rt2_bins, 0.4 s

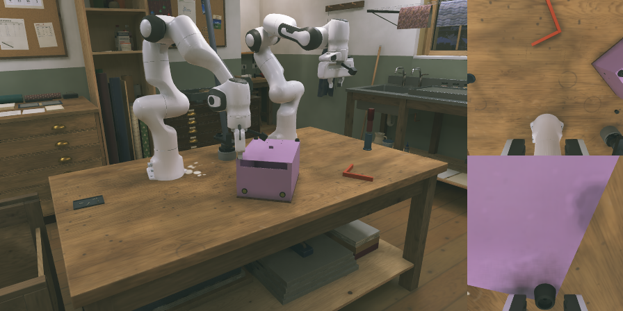R 458 -198 185, 0 0 -100, 87 -50 0, 34. L 399 369 399, 0 0 -100, 0 -100 0, 36. Camera 1519 -845 592, -82 48 -32, 51 86 -3

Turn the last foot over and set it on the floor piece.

0 127 128 145 128 128 128 147 128 128 128 128 128 128 140
